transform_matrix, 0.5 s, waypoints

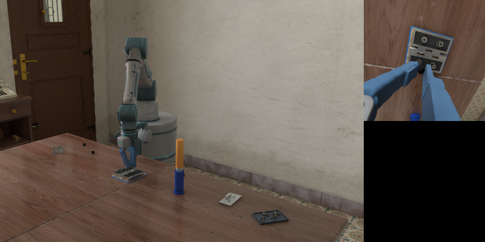R 497 322 827, -7 0 -100, -99 11 7, 14. Base. Camera 1737 1486 1505, -78 -56 -27, -59 81 1
matrix: -0.114 -0.991 -0.066 0.497 -0.993 0.114 0.005 0.322 0.003 0.066 -0.998 0.827; gripper: 0.014
base: 0.000 0.000 0.000

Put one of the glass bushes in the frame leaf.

matrix: -0.117 -0.991 -0.060 0.497 -0.993 0.116 0.010 0.322 -0.003 0.060 -0.998 0.817; gripper: 0.000
